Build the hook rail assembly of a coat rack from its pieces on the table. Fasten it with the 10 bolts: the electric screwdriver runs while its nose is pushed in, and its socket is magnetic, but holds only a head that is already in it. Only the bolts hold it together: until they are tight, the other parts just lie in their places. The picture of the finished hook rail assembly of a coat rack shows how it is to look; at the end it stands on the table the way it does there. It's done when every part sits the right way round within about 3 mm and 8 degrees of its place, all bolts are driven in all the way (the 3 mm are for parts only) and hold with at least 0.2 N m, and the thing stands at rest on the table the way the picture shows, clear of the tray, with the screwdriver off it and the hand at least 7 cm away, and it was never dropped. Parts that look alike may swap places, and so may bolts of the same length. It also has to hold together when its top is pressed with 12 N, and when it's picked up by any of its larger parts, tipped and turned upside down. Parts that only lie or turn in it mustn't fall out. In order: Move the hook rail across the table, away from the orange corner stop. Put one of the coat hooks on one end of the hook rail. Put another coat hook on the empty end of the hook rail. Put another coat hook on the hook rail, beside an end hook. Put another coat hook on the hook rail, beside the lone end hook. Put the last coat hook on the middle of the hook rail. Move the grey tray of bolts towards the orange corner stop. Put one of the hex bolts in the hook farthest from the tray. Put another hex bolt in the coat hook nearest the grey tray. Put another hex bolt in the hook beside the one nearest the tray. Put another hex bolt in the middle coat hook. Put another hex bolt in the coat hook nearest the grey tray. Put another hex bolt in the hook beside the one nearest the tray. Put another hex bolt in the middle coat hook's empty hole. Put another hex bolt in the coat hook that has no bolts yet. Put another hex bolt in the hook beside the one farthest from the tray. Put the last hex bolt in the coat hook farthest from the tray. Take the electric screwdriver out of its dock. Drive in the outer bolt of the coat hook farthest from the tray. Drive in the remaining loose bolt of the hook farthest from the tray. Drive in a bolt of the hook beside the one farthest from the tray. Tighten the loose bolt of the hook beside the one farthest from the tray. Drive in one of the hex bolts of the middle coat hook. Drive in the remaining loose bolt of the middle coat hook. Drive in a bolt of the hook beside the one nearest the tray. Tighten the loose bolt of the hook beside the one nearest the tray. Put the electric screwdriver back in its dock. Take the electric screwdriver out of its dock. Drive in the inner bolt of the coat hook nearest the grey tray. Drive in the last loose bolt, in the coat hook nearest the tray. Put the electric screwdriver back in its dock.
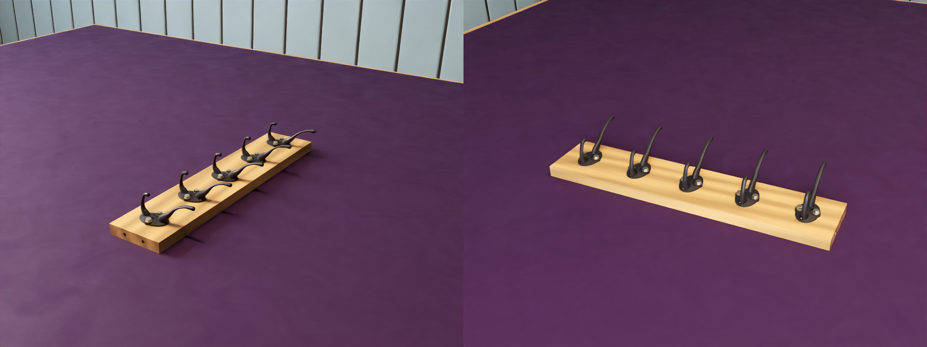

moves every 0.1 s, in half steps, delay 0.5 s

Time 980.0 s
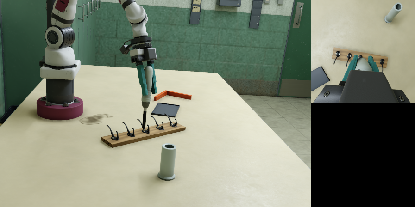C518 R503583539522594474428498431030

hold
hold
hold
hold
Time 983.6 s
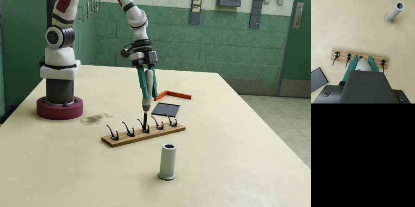C518 R504586539523594474428498431030

hold
hold
hold
hold
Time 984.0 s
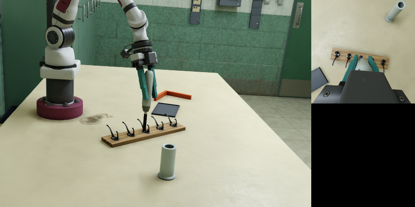C518 R504587539522594474428498431030

hold
hold
hold
hold
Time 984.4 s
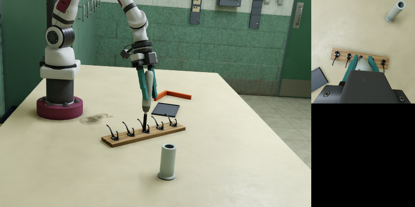C518 R504587539522594474428498431030

hold
hold
hold
hold
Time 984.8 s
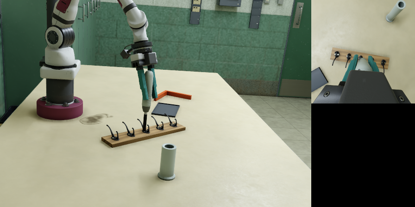C518 R504587539522594474428498431030

hold
hold
hold
hold
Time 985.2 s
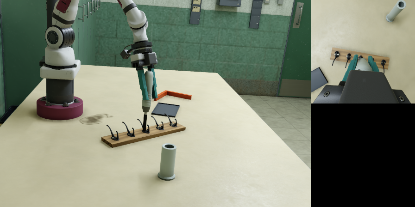C518 R504587539522594474428498431030

hold
hold
hold
hold
